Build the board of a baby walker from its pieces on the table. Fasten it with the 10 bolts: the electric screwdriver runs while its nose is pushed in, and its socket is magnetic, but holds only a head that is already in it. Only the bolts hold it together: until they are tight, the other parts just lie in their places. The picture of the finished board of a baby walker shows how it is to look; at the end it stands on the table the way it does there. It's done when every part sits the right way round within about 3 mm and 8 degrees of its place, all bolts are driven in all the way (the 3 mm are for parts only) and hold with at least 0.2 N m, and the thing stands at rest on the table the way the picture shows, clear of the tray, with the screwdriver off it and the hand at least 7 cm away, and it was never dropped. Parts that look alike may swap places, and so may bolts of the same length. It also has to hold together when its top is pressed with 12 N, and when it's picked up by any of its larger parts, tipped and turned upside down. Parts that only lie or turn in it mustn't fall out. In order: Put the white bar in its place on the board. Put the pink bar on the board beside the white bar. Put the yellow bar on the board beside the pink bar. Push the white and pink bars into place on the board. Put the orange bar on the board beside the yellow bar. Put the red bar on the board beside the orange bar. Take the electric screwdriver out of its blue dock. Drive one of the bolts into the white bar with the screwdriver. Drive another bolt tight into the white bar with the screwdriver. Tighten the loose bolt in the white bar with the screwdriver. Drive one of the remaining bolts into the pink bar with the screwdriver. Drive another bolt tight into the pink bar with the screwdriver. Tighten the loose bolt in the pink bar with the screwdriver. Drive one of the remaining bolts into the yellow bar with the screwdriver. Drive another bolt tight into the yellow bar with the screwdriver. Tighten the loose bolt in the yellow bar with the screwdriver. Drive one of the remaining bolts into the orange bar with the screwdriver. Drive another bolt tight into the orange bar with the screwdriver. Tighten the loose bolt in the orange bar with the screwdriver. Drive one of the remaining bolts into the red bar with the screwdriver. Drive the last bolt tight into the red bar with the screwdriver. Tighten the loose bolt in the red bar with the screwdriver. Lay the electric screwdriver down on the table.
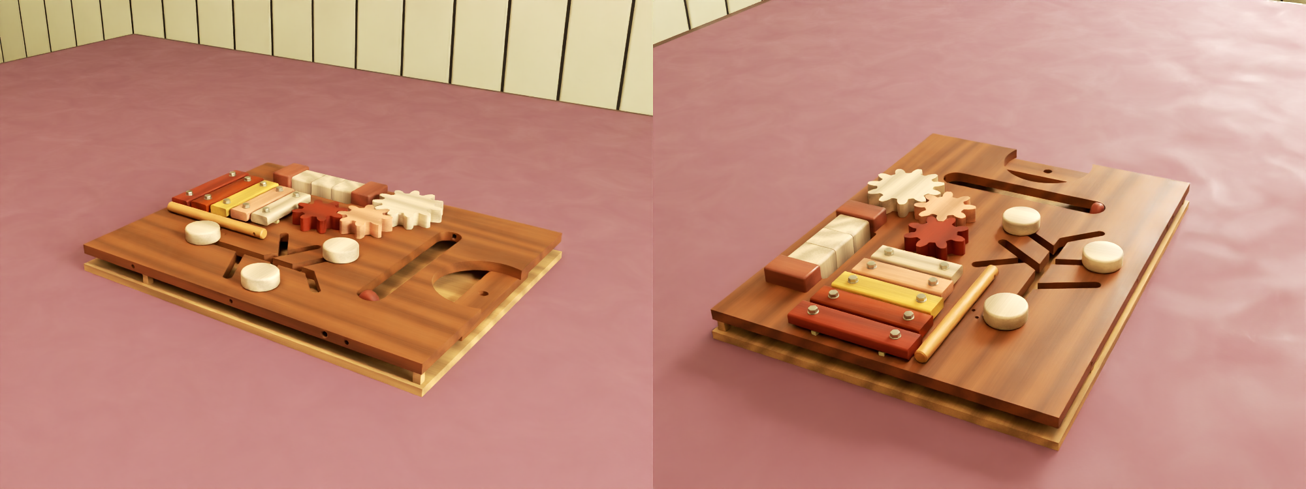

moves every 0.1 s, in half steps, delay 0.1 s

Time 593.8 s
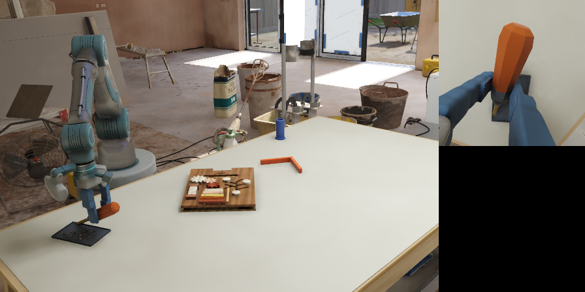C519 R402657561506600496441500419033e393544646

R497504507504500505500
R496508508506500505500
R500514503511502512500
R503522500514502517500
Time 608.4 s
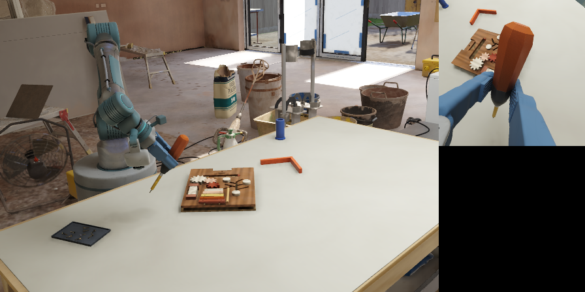C519 R463628596557577527517521404033e403536660

R569480545505476470500
R568482544504474472500
R565482543502474471500
R564484542503476472500
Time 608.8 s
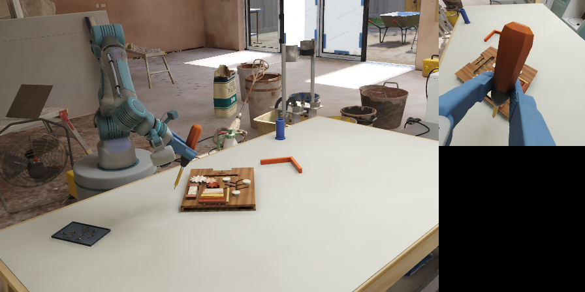C519 R478624605566564541539518410033e407539657

R561486541503476471500
R559488540504474471500
R558488537503474472500
R558490535502476473500
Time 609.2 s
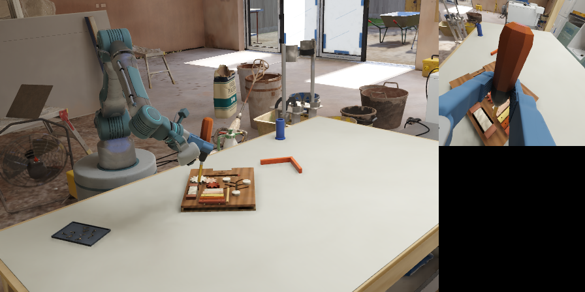C519 R491622613568549554558509419033e414543653

R546498529503480478500
R530508521504484482500
R514510512502490489500
R504508507
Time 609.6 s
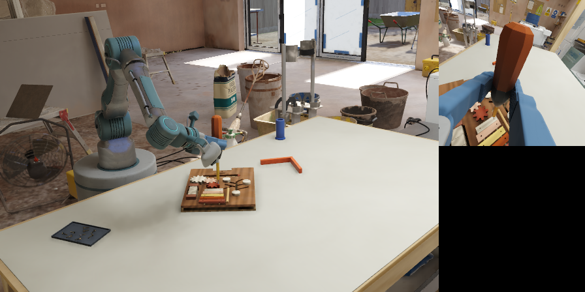C519 R500623618567538564569500428033e420549648

R499504504
R499504501
R499504501
R499502501
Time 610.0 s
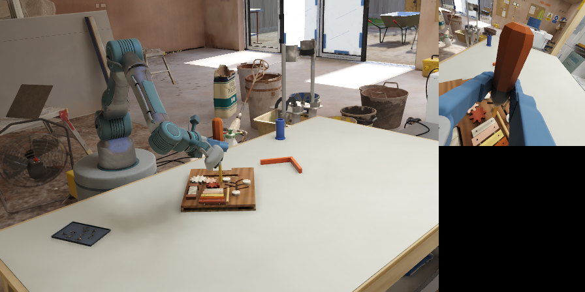C519 R500625618567537565570499428033e420549648

R499502501
hold
R499500501
hold
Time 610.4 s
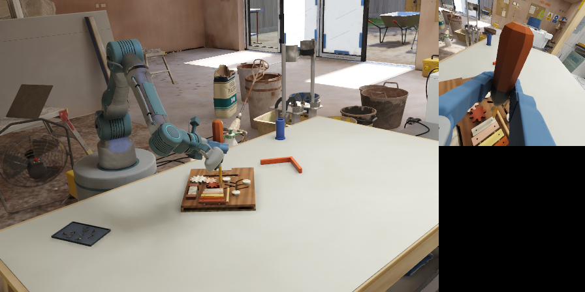C519 R500626618567537565570500428033e420550647

hold
hold
hold
hold
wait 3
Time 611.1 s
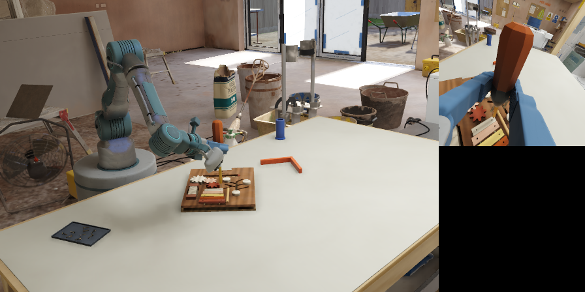C519 R500626618567537565570500428033e420550647

hold
hold
hold
hold
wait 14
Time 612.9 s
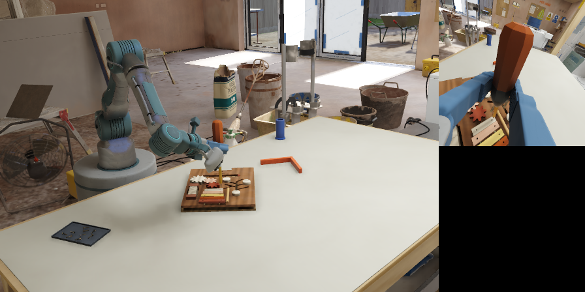C519 R500626618567537565570500428033e420550647

hold
hold
hold
hold
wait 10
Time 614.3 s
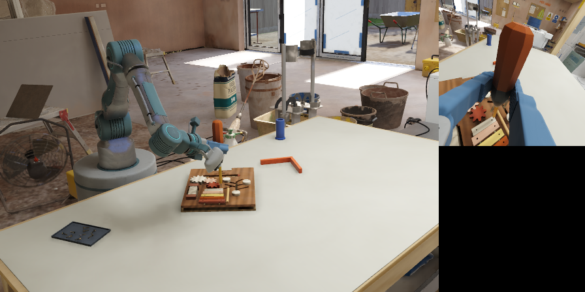C519 R500626618567537565570500428033e420550647

hold
hold
hold
hold
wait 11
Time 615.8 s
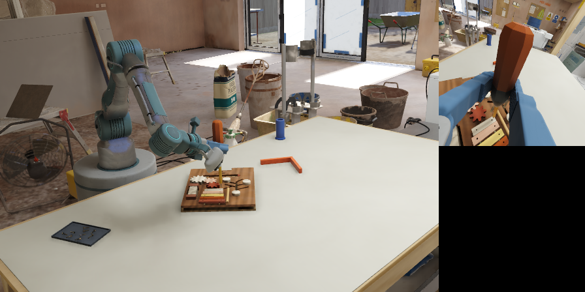C519 R500626618567537565570500428033e420550647

hold
R497498503
R496500501
R494502500
R494502500
R496500501
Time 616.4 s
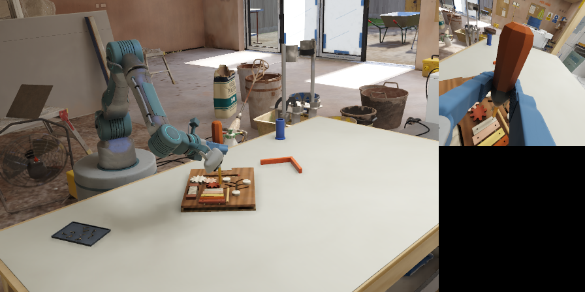C519 R499627618567537565570500428033e420550647

R497500503
R500500503
R500500503
hold
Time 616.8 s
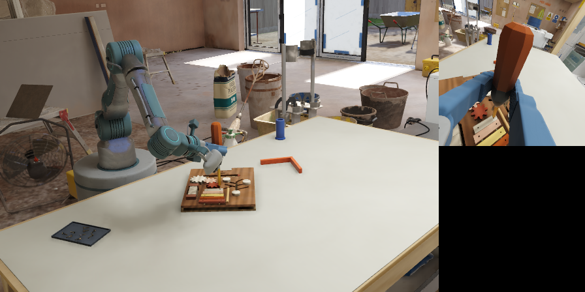C519 R499628618567537565570500428033e420550646

R499498501
R499500501
R499496501
hold
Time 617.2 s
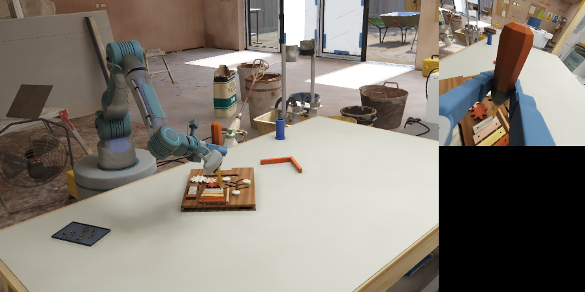C519 R499628618567537565570500428033e420550646

hold
hold
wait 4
R500498503
hold
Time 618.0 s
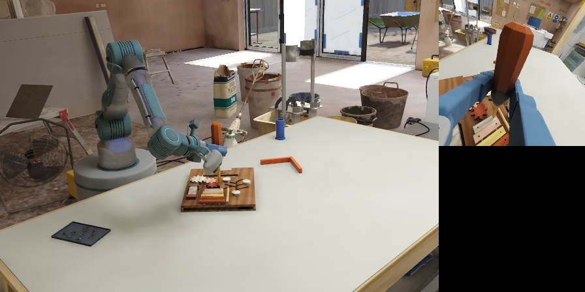C519 R499628618567537565570500428033e420550646

R499498501
R499498501
hold
R499498501
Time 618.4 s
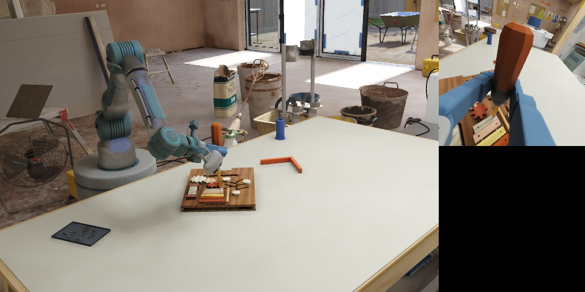C519 R499628618567537565570500428033e420551646

R499498501
R499500501
hold
R499498501
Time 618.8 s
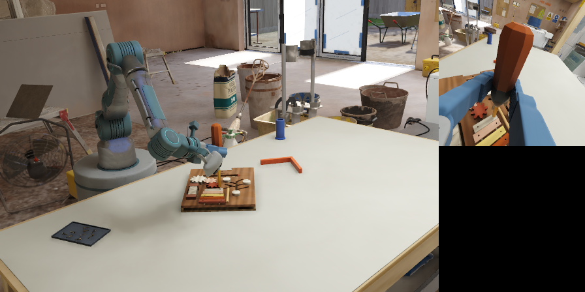C519 R499629618567537565570500428033e420551646

R499498501
R499500501
hold
R499498501
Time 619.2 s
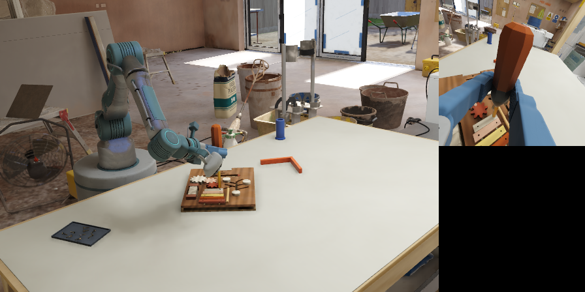C519 R499629617567537565570500428033e420551646

hold
R499498501
hold
R500498503
R500498503
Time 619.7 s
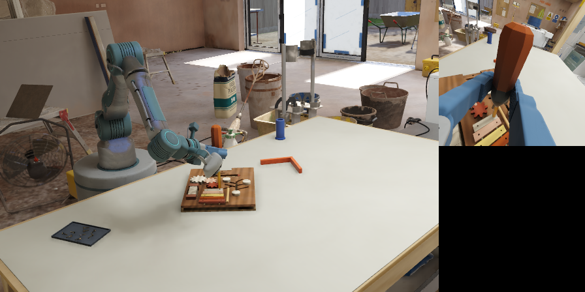C519 R499630617567537565570500428033e420551645

hold
R499498501
hold
R499496501
R500496503
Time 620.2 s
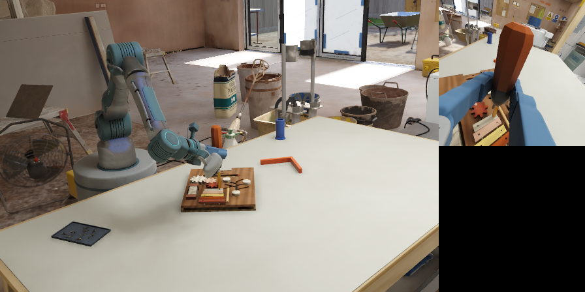C519 R499630617567537565570500428033e420551645

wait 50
R500498503
R499498504
hold
hold
R497498503
R497498500
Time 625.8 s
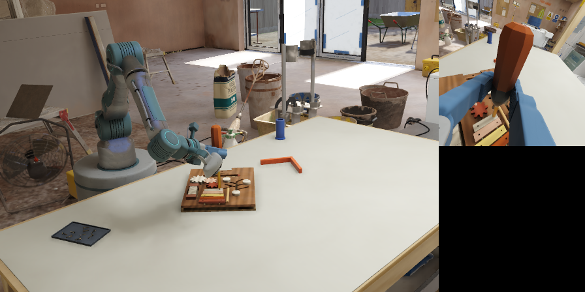C519 R499630618567537564570499428033e420551646

hold
R500498500
R503498500
R503498503
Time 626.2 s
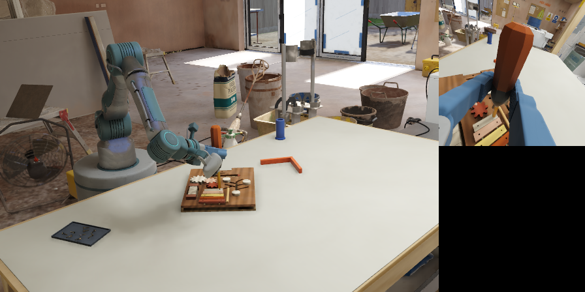C519 R499630617567537565570500428033e420552645

hold
R501496504
R500496506
hold
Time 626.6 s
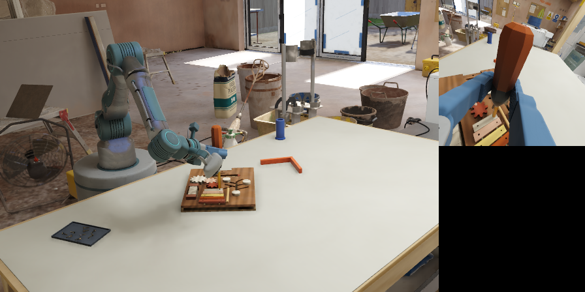C519 R499630617566538565570500428033e420551646

R499496504
R496498501
R497496500
hold
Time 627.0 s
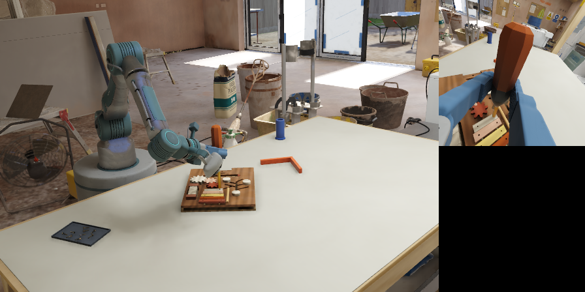C519 R499630618567537564570499428033e420551645

hold
R500498503
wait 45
R500500503
hold
R500502503
R500502503
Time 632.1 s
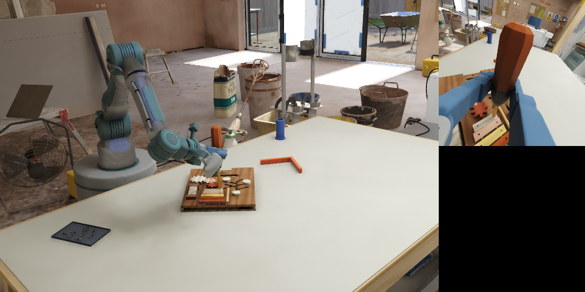C519 R499630617567537565570500428033e420551645

R500502503
hold
R500502503
hold
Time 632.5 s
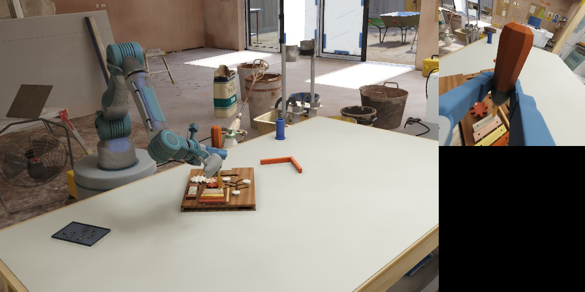C519 R499630617567537565570500428033e421552645

R500502503
R500502503
R500504503
hold
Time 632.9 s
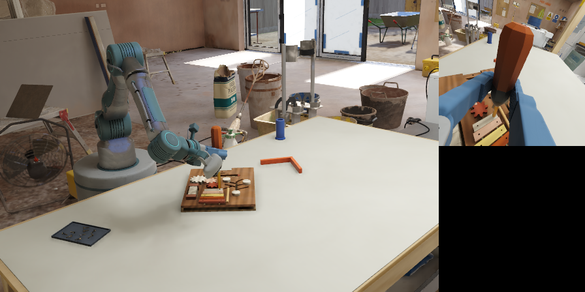C519 R499631617567537565570500428033e421552645

hold
hold
hold
hold
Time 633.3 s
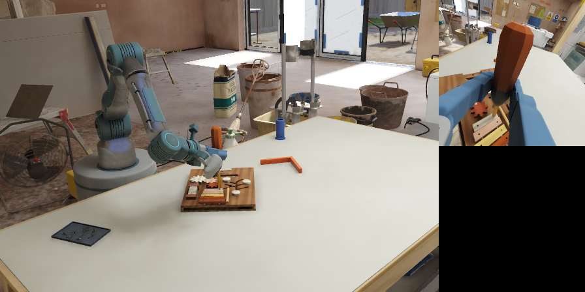C519 R499631617567537565570500428033e421552645

R500504503
hold
R500502503
hold
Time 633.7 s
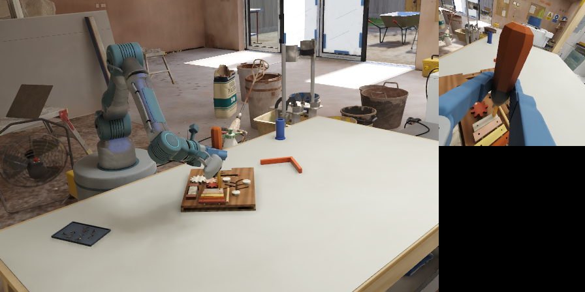C519 R499631617567537565570500428033e421552645

hold
R500504503
hold
R500502503
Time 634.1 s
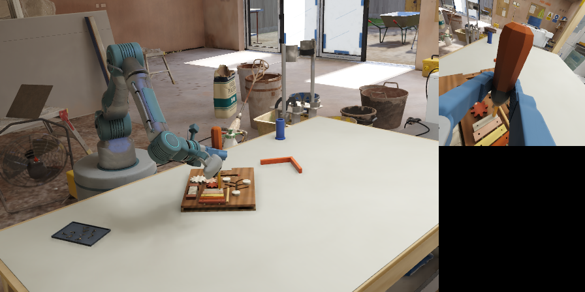C519 R499631617567537565570500428033e421552645

hold
hold
R500504503
hold
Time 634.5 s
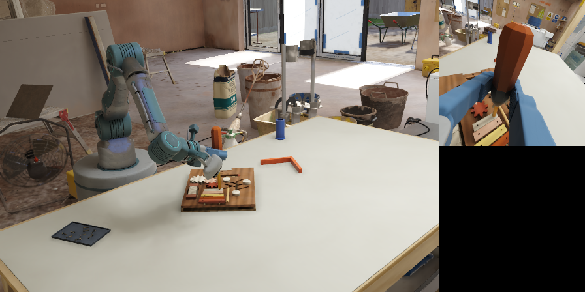C519 R499631617567537565570500428033e421552645

hold
hold
hold
hold
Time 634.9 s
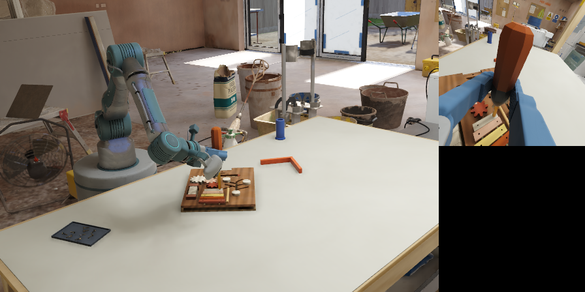C519 R499631617567537565570500428033e421552645

hold
R499500504
R499496504
R500494503
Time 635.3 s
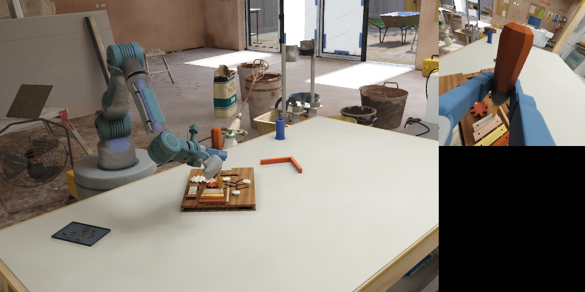C519 R499631617567537565570500428033e421552645

R500494503500498500500
R501494504
R499494504500496500500
R499492504500496500500
